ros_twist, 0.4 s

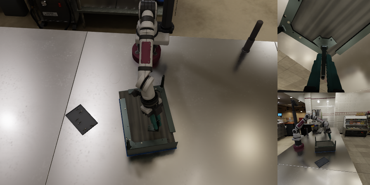R 535 76 164, 22 25 -94, -74 67 0, 11. Camera 981 36 1108, -54 -5 -84, -8 100 0

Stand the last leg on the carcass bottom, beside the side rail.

twist: {linear: {x: 0.054, y: 0.163, z: -0.009}, angular: {x: 0.00, y: 0.00, z: 0.35}}
gripper: {position: 0.000}
